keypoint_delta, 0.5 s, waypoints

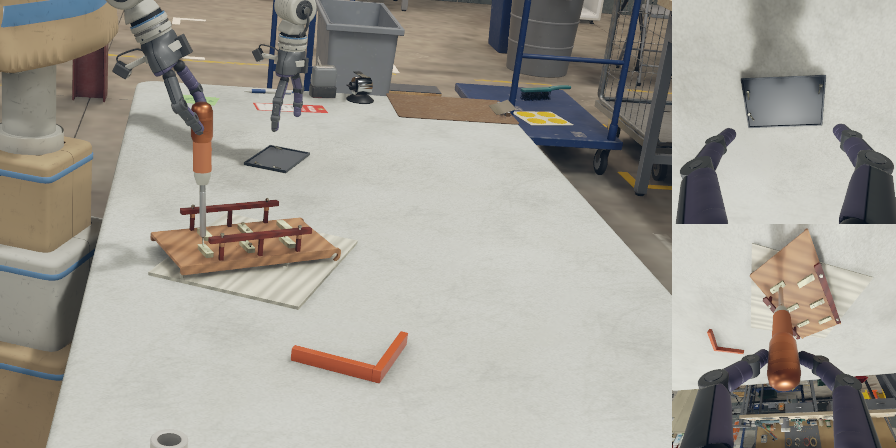R -167 493 1675, 51 86 -3, 12 -3 99, 29, tips 0 -24 145, 0 22 146. L -45 641 2262, 0 100 0, 32 0 95, 114, tips 0 66 146, 0 -65 147. Base. Camera 739, 3 36 93, 100 -9 0

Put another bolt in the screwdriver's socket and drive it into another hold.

R499502500502499515498500485t500524490i500467485 L500500500t500499500i500500500 B500500500
